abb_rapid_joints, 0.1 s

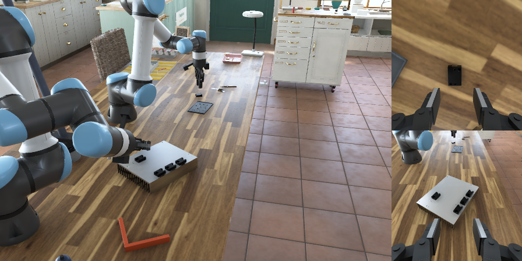R joints -30 -13 121 67 42 -140, 429 -275 270, -1 86 -51, 100 1 0, 44. L joints -65 12 120 131 90 -39, 382 805 80, 0 0 -100, -44 90 0, 45. Camera 802 -1122 781, -20 87 -46, 97 22 0
T_ROB_R: MoveAbsJ [-30.3,-12.8,120.6,66.7,41.7,-139.6], vmax, fine, tool0;
T_ROB_R: g_MoveTo 43.9;
T_ROB_L: MoveAbsJ [-65.4,11.8,119.5,131.1,90.2,-39.1], vmax, fine, tool0;
T_ROB_L: g_MoveTo 44.7;

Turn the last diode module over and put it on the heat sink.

T_ROB_R: MoveAbsJ [-30.7,-13.5,121.2,67.2,41.2,-139.3], vmax, fine, tool0;
T_ROB_L: MoveAbsJ [-64.2,13.5,116.9,127.4,92.3,-37.9], vmax, fine, tool0;
T_ROB_L: g_MoveTo 40.7;
